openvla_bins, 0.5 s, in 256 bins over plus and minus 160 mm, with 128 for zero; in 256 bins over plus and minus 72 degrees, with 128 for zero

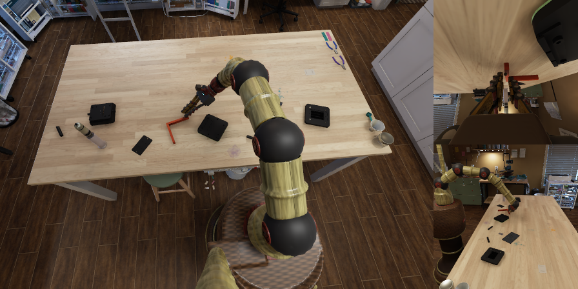R -167 -177 1082, -74 54 41, 38 83 -40, 13. Base. Camera 964, 0 -42 -91

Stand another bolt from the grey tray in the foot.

131 129 131 121 113 135 24 128 128 128
